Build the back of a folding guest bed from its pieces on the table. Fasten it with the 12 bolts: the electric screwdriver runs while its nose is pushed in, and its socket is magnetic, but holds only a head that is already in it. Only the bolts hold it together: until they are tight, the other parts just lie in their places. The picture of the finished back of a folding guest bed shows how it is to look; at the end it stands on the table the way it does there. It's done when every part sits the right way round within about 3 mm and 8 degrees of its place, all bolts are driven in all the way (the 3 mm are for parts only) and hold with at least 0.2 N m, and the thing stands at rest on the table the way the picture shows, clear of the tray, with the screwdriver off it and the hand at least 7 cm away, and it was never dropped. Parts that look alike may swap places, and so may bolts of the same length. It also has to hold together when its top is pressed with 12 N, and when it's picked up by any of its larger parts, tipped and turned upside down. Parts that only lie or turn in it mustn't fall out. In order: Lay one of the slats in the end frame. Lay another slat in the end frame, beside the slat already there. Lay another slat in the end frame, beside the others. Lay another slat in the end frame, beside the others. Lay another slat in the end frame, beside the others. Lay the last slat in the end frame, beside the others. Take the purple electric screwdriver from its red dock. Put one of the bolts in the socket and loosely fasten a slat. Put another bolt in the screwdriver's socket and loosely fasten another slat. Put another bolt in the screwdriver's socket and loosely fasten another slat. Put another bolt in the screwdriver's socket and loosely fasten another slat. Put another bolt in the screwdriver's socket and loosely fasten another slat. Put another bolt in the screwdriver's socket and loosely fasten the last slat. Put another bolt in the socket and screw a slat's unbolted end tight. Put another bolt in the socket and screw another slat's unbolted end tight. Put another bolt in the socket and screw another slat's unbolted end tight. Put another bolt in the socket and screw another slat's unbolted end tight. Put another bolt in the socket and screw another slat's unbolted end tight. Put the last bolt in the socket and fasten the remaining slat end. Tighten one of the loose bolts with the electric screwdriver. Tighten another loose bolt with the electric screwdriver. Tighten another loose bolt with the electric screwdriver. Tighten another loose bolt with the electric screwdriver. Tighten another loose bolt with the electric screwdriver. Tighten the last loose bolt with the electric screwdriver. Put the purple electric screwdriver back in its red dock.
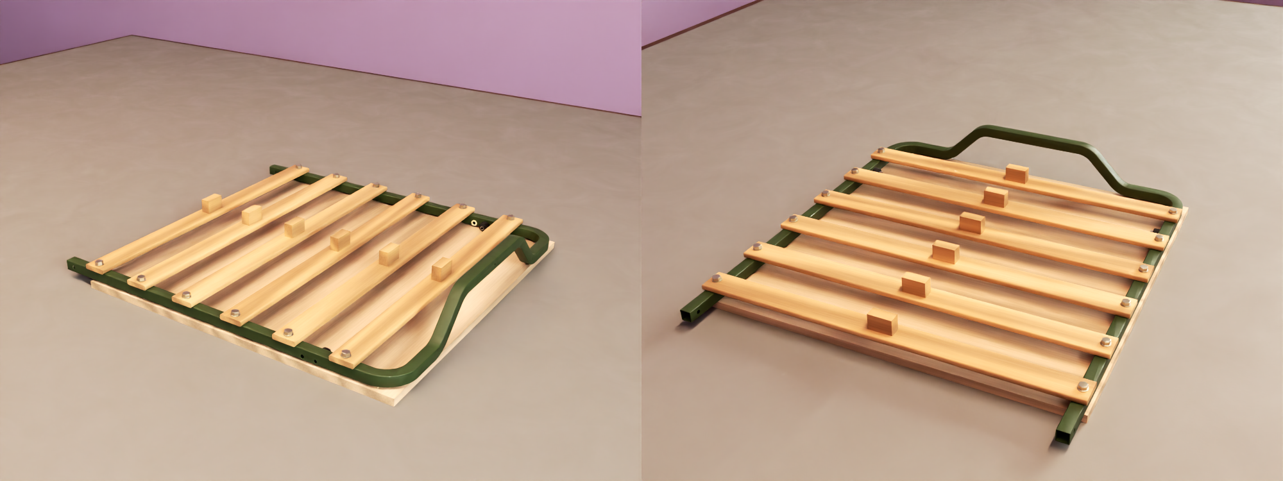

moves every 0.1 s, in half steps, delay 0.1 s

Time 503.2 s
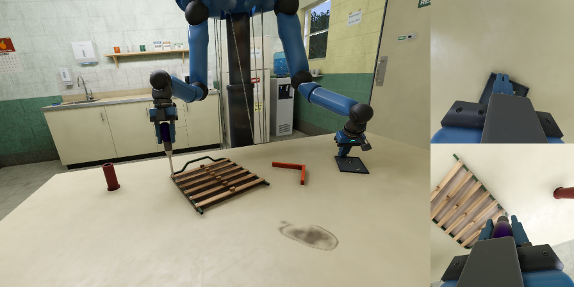C519 R448560434499598480400499502039e477522518 L634600459506591542599499487002e603518503

R502500496
hold
R500500497500500500500
hold
hold
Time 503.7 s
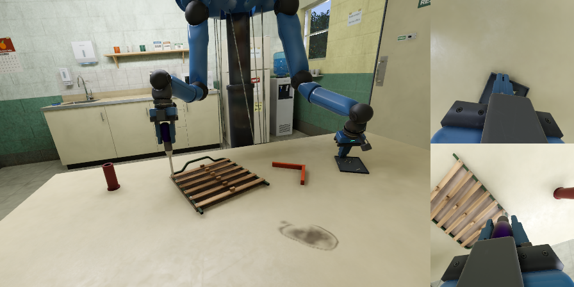C519 R449560433498598481400499502039e477521517 L634600459506591542599499487002e603518503

R500500500
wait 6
R500500497
hold
R500498497
R500498497
